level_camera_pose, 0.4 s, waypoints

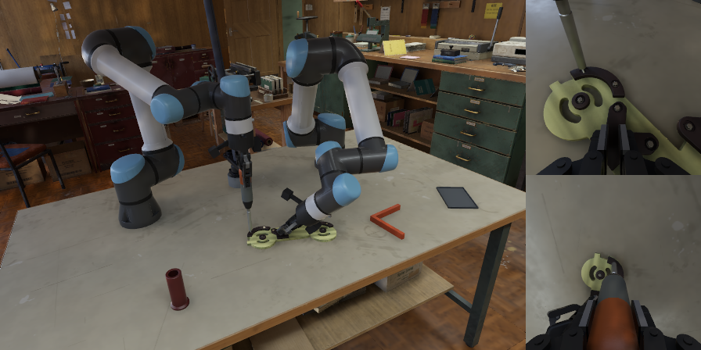R -86 471 962, 1 100 -1, -26 1 97, 35. L 24 644 937, -59 69 41, 57 0 82, 10. Camera 1445, -3 44 90, 100 7 0
R479618490501600499474501597035 L506661484441569541557500582010

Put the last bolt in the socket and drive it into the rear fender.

R478618491501600499473501596001 L506662484441569541557500582010
